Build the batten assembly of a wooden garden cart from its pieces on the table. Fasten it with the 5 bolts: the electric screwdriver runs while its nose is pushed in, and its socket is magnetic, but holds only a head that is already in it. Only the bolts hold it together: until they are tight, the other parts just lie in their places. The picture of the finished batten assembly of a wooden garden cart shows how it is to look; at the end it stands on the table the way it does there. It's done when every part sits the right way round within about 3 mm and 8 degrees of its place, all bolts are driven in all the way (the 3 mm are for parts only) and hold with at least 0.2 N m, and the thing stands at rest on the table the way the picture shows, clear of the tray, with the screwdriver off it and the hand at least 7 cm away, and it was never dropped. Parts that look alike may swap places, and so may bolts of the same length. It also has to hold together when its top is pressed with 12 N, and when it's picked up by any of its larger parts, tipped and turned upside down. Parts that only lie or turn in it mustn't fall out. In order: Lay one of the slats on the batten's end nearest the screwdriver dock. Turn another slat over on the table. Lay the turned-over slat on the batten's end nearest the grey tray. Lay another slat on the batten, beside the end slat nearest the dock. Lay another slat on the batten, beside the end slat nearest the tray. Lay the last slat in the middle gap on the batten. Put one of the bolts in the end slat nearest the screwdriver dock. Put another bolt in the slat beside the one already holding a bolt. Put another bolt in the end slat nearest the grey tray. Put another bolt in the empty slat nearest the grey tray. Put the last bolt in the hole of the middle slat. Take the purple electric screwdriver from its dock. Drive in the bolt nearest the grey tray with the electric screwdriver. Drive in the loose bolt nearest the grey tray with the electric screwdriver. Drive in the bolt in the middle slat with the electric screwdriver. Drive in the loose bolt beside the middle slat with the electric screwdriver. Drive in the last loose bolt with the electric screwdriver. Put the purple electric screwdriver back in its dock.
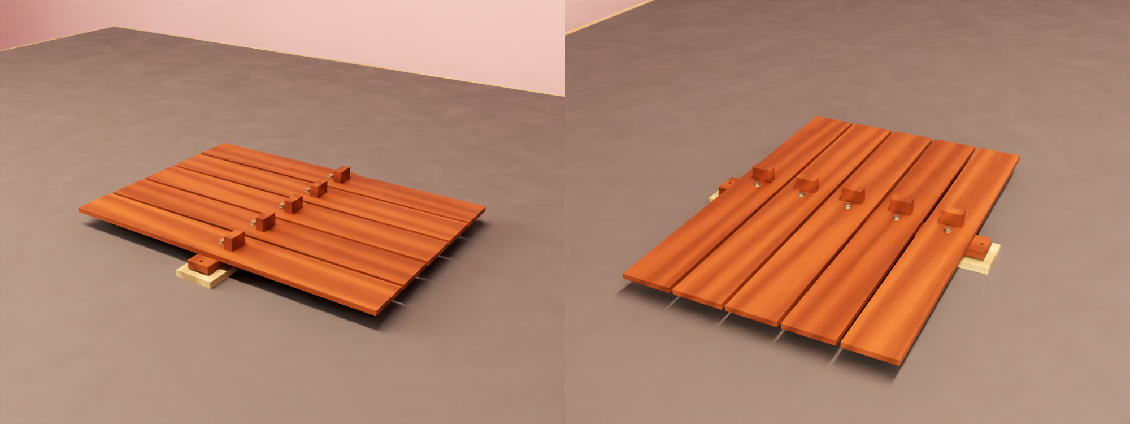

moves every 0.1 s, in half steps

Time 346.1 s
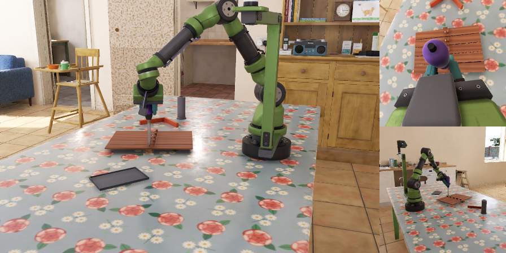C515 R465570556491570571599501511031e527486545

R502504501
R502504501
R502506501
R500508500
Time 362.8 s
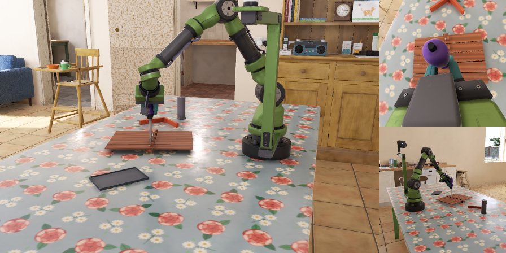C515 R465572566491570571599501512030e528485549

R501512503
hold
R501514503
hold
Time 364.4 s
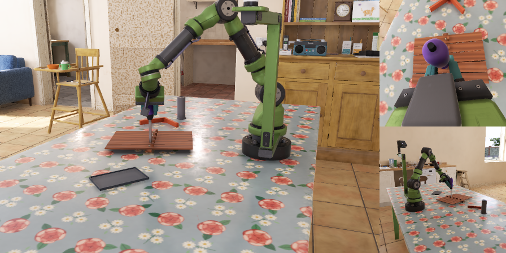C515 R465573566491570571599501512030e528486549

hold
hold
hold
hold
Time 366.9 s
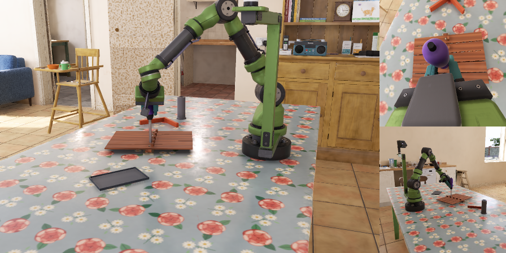C515 R465573566491570571599501512030e528486549

hold
hold
hold
hold
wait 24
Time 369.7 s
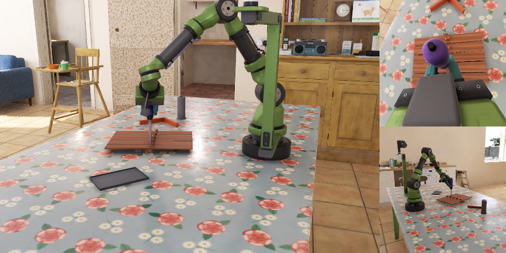C515 R465573566490570571599502512030e528486549

R501510504496500501500
R502500507492500499500
R501494515484500499500
R502498526473500500500
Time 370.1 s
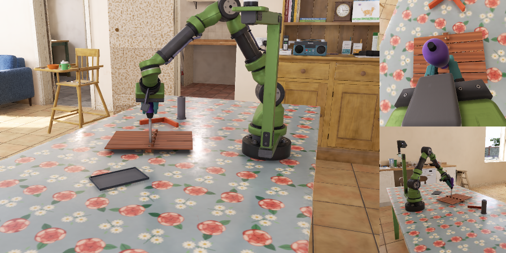C515 R465572569490576565599502512030e530484551

R502504534465500499500
R499508535463502499500
R500510534465502499500e518494542
R502510532468500500500
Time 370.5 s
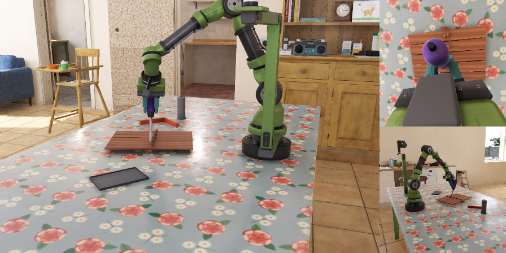C515 R465574576491591541599505510030e536482559

R502506526472500502500
R501496517483500501500
R498484512
R494474513509500499500
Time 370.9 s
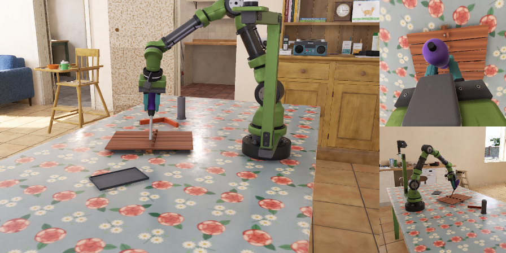C515 R465573580491594532599506510030e539481564

R492472512523500499500
R490474499540500500500
R489478488546500500500
R490486484544500501500
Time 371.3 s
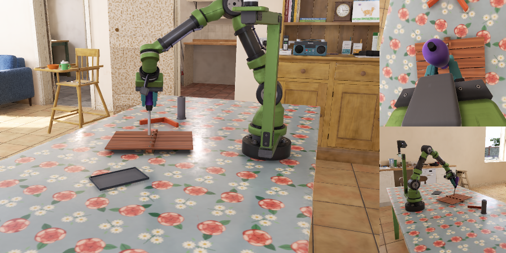C515 R463568579491582557599503511030e536482559

R492492487537500501500
R494494492527500500500
R497496495516500501500
R499498497
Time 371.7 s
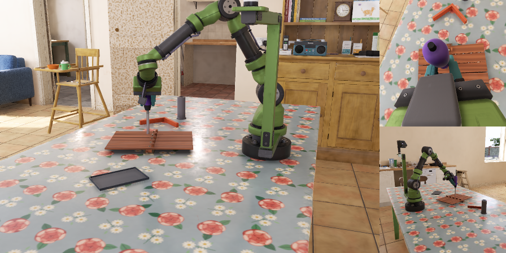C515 R462567577490571570599502511030e531484554

hold
hold
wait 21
R506500500502500501500
R511502499
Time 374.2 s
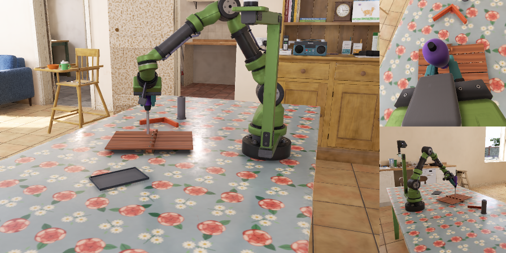C515 R462567577490571570599502512030e531484554

R511502497
R510502495502500501500
R510504495
R510506495
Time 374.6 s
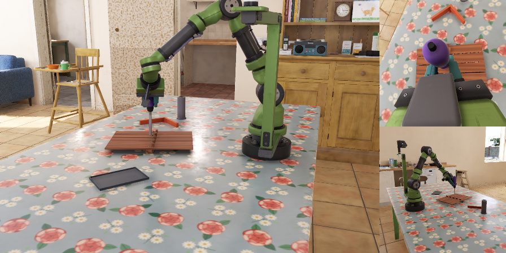C515 R465568577490570571599502512030e532483553

R508506496
R505506497
R502506501
hold
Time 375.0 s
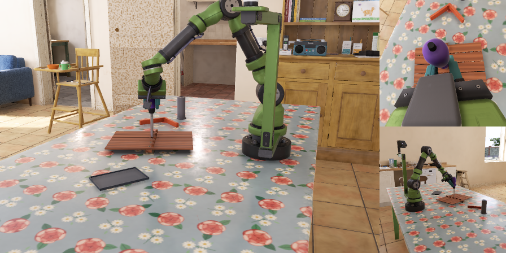C515 R466569576490570571599502512030e532483553

R499504502
R500504500
R500506500
R500506500
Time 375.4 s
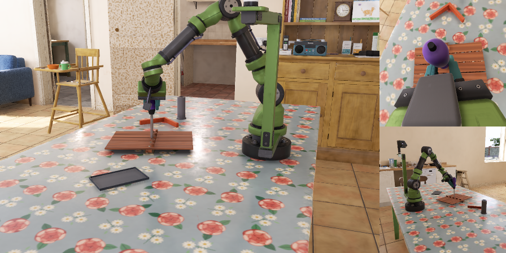C515 R466571576490570571599502512030e531484553

R500506500
R501506498500500500500
R502506501
R502508501
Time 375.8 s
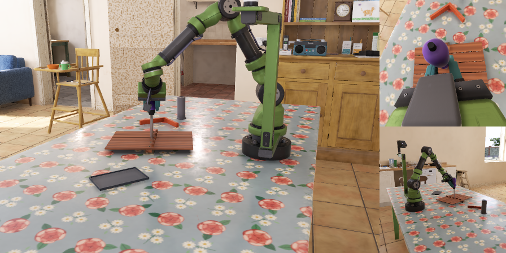C515 R466571576490569571599503512030e531484553

hold
R502508501
R501510503
R499512502
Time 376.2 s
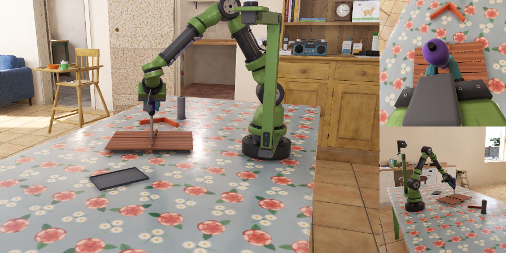C515 R466571576489569571599503512030e531484553

R499512502499500497500
hold
R499512502
R499510502496500499500
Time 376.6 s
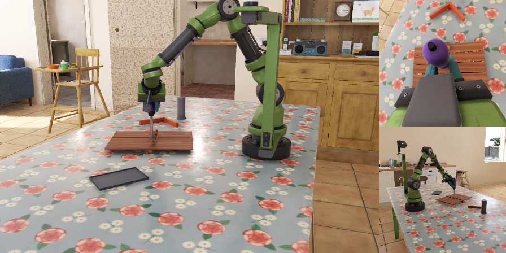C515 R465572576490569571599502512030e530484553

R499510504
R501512503498500499500
hold
hold
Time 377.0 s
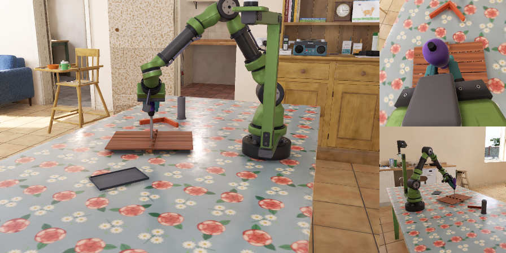C515 R465572577491570571599501512030e530484553

hold
hold
R502512501
hold
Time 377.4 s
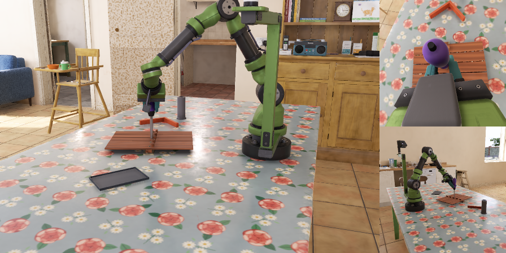C515 R465572577490570571599502512030e530484553

hold
hold
hold
R502512501
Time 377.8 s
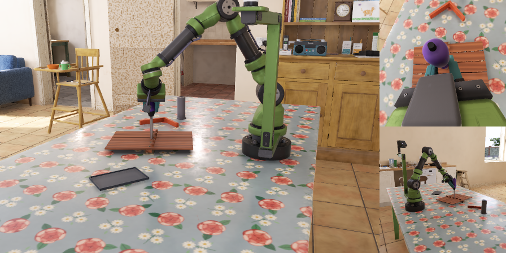C515 R465572577490570571599502512030e530484553

hold
R502514501
hold
hold
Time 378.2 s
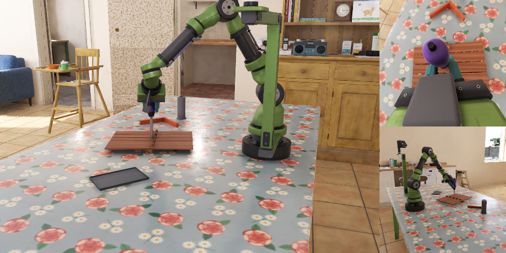C515 R465572577490570571599502512030e530485553

R501514503
hold
R502514501
R502516501
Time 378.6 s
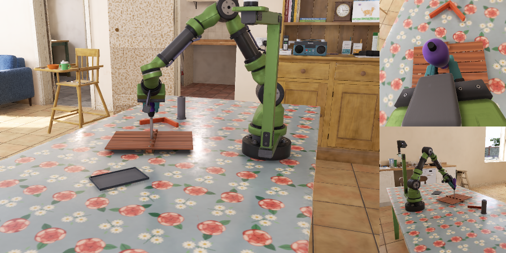C515 R465573577491570571599501512030e530485553

hold
R502516501
R504516501
hold
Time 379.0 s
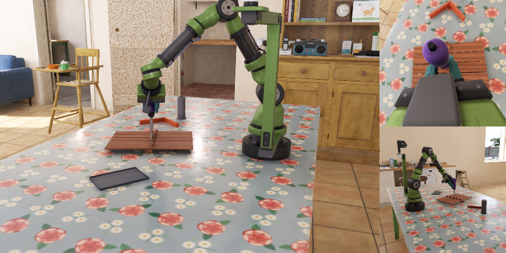C515 R465573577491570571599501512030e529485553

hold
R504516501496502499500
hold
R502516501
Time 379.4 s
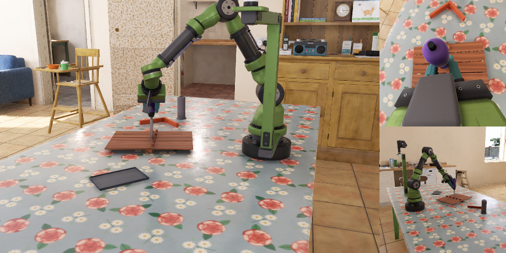C515 R465573577490570571599502512030e530485553

hold
hold
hold
hold
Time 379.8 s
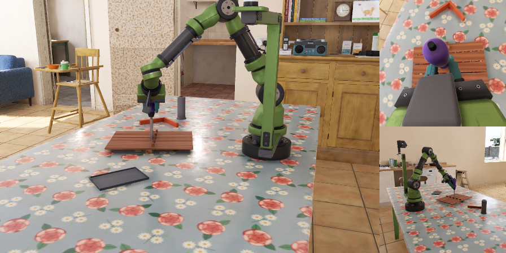C515 R465573577491570571599501512030e529485553

hold
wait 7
R503508505494500500500
R501498509490500499500
R500496519477500499500
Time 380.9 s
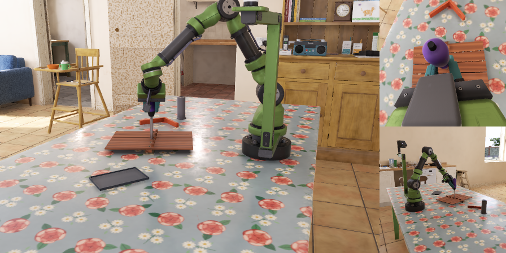C515 R465572577490572569599502512030e531484554

R500502532469500499500
R501506536463500499500
R501508538463500499500
R499508535465500499500
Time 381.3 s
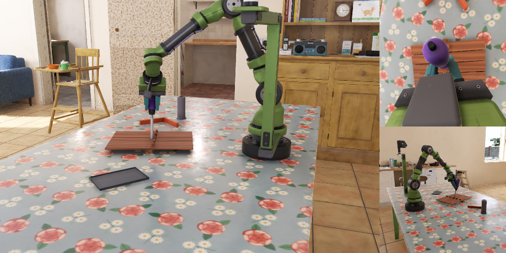C515 R465573585491587548599504511030e536482561

R499508531468500500500
R497500522479500502500
R498488512487500502500
R496478511500500500500
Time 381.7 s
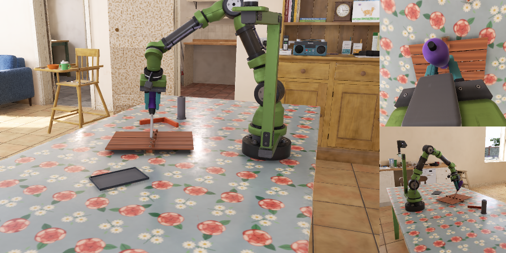C515 R465573589491595531599506510030e538482566

R494472513513502500500
R492472504530502499500
R492476493544500499500e486502472
R492482485548498501500
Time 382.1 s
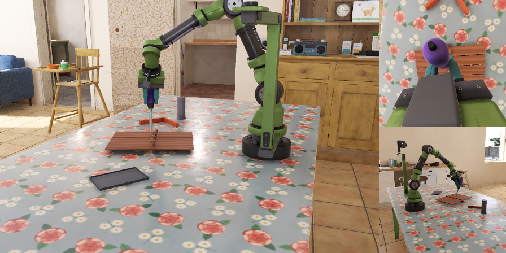C515 R464568590492587549599503511030e537482563

R494488486541500503500
R497492489531500501500
R498496493523500499500
R499498497513500500500
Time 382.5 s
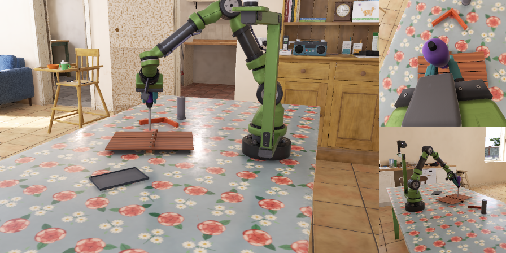C515 R463567588491572569599501512030e533483558

R499498497
hold
hold
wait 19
R502500501
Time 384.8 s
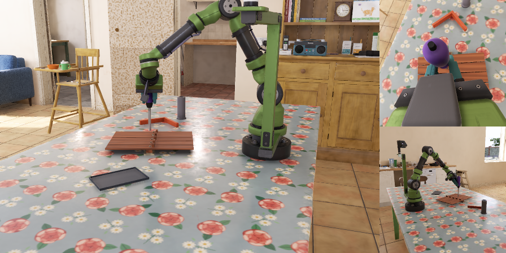C515 R463566588491571570599502512030e532483557

R506502502498500499500
R507504504496500499500
R509506505496500499500
R510506503496500499500
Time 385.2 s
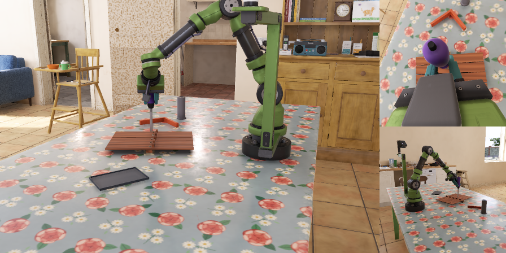C515 R464568589491573568599501512030e533483558

R510506503
R506508502498500499500
R502508501
R500508500
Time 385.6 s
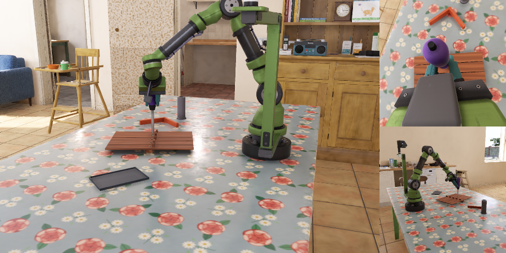C515 R465569589492574567599501511030e534483558

R500506500
R500504500
R500504500
R500506500
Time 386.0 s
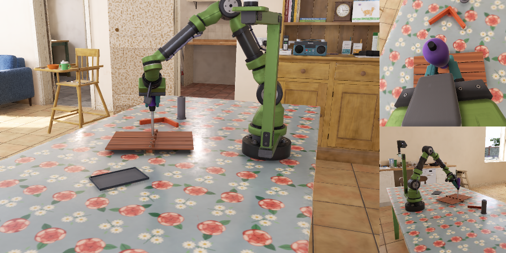C515 R465570589492574567599501511030e533483558

R500508500
R500508500
R498508499
R498508499
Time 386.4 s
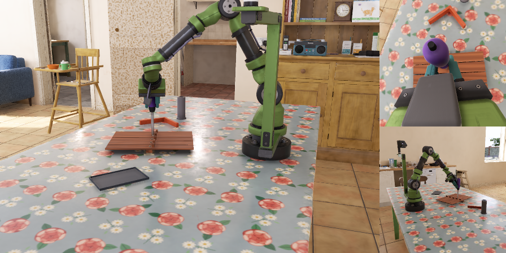C515 R465571589492574567599500511030e532483558

hold
R500508500
R500510500
R500510500
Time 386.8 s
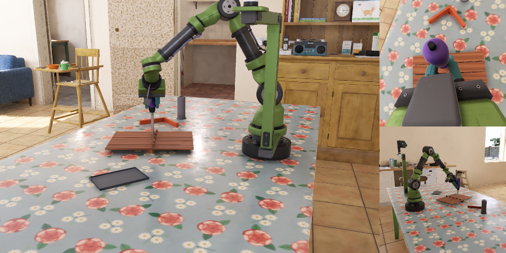C515 R465572589492574567599500511030e532484559

R501512498504500501500
R501512496
R501510498506500502500
R501510498
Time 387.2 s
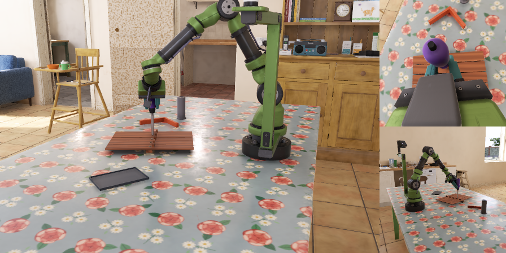C515 R465572588492571570599500512030e531484558

R501510498504500501500
R501510498503500503500
R502510501
R501512503
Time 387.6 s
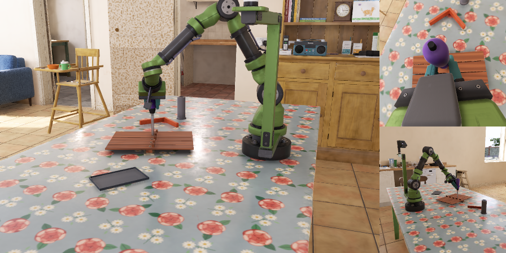C515 R465572587491570571599501512030e531484557

hold
hold
R499512502
hold
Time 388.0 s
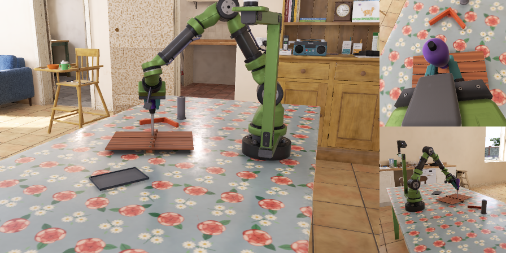C515 R465572587491570571599501512030e531484557

R499512502
hold
hold
R499512504
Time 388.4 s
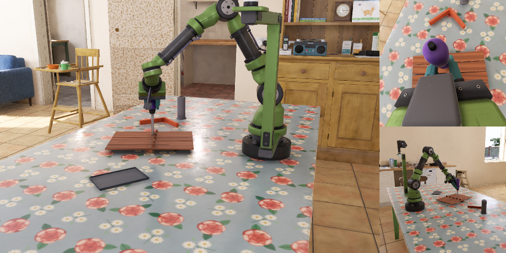C515 R465572587491570571599500512030e531484557

hold
R499512502
hold
R499514502
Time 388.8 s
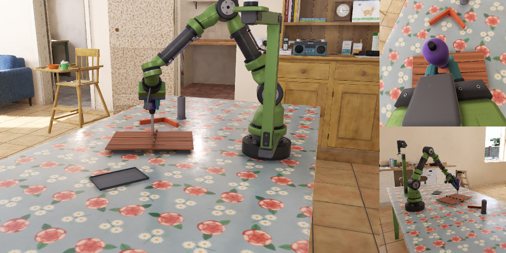C515 R465572587492570571599500512030e530484557

hold
hold
R501514503
hold
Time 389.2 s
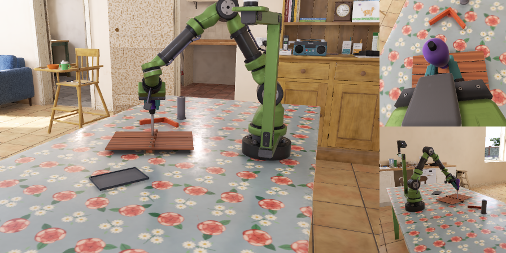C515 R465573587491570571599501512030e530484557

R499516502
hold
R501516503
hold
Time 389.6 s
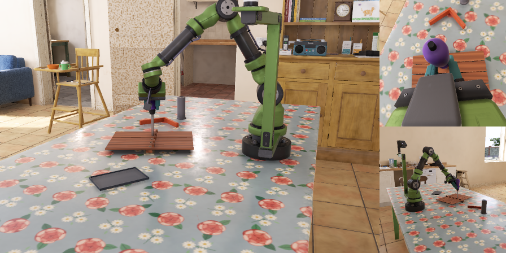C515 R465573587491570571599501512030e530484557

hold
hold
hold
hold
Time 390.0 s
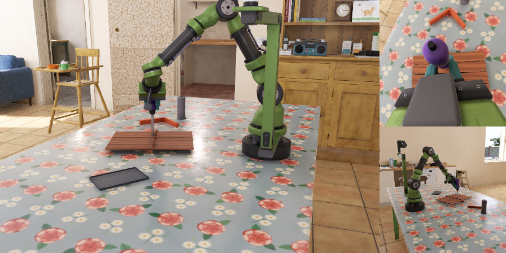C515 R465573587491570571599501512030e530484557

hold
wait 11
R501510504496500501500
R500500506492500499500
R499498516483500501500
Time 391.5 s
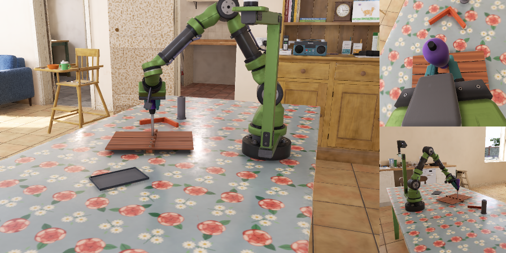C515 R465572588491571569599501512030e531484558

R502502528471500499500
R501508536465500499500
R501512536463500499500
R501512536465500499500
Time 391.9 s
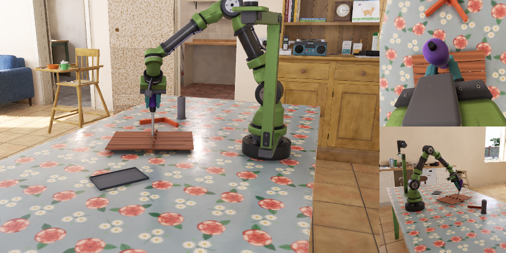C515 R465573595492586550599503511030e536482564

R502512532466500500500
R501506523475500500500
R500494515485500500500
R498480512498500499500
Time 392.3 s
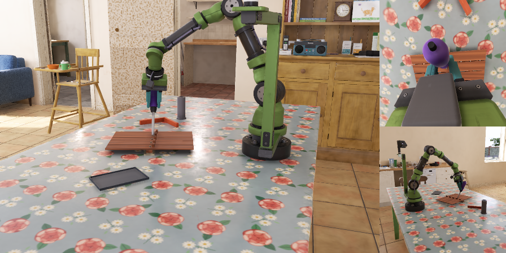C515 R465574600492594532599505510030e538483570

R495470515510500501500
R493470508527500500500
R493474496542500499500
R490480484546500500500
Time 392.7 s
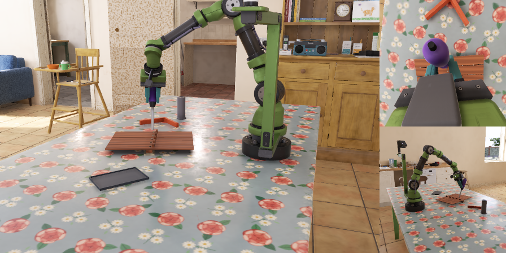C515 R464569601492587548599503511030e537482566

R488486484544500501500
R492492487535500503500
R494496492525500502500
R497498497513500500500
